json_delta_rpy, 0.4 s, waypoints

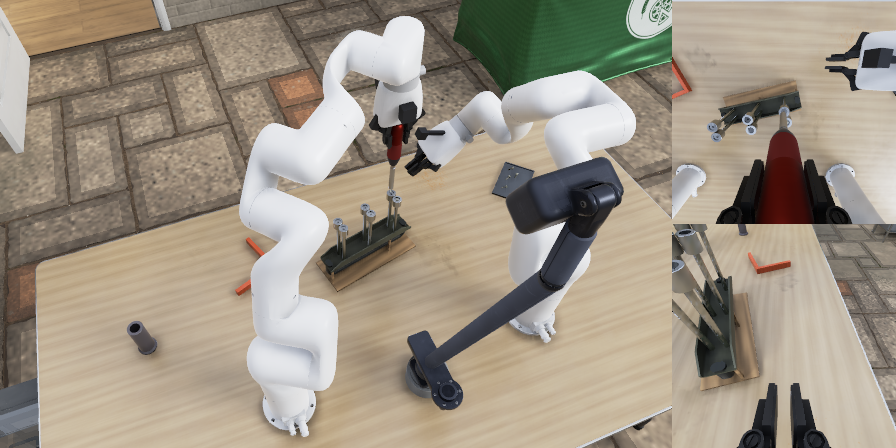R 520 -205 159, 2 78 -63, 100 -3 0, 11. L 420 -81 410, -1 0 -100, 0 -100 0, 34. Camera -383 346 1256, 57 -19 -80, -35 -94 -2

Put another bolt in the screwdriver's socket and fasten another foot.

{"right": {"position": {"x": -5.6, "y": -60.3, "z": -10.1}, "rotation": {"roll": -24.5, "pitch": 1.2, "yaw": -22.3}}, "left": {"position": {"x": -1.1, "y": -0.6, "z": 1.8}, "rotation": {"roll": -0.2, "pitch": 0.0, "yaw": 0.0}, "grip": 0.00}}
